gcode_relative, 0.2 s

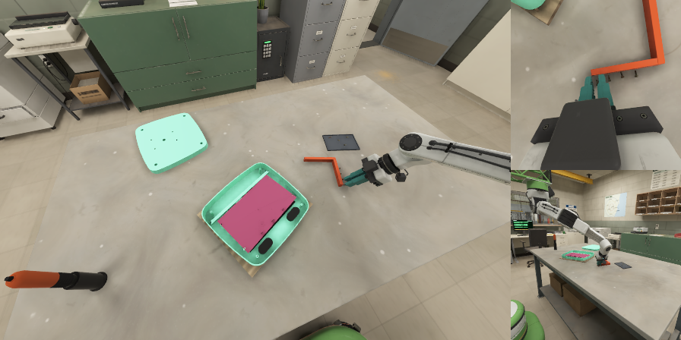R 701 -279 792, 21 52 -83, 93 -36 0, 12. Base. Head -20 56. Camera 509 171 1365, 52 -19 -83, -34 -94 0

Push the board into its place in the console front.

G91 G1 X-0.7 Y1.1 Z14.2 A0.0 B0.0 C0.0 S40.1
